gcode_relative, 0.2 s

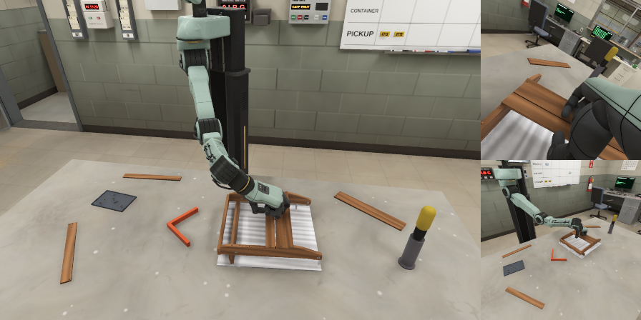R 366 647 77, -19 -2 -98, -58 81 9, 16, tips 22 31 129, 23 81 131, 8 52 86, -14 49 75. Base. Camera 1011 1070 768, -64 -55 -53, -65 76 -1

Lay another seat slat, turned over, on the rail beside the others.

G91 G1 X2.1 Y0.9 Z0.9 A4.1 B-0.8 C-0.4 S16.7
M100 (middle) 0.0 0.1 1.5
M100 (ring) 0.0 -0.5 1.2
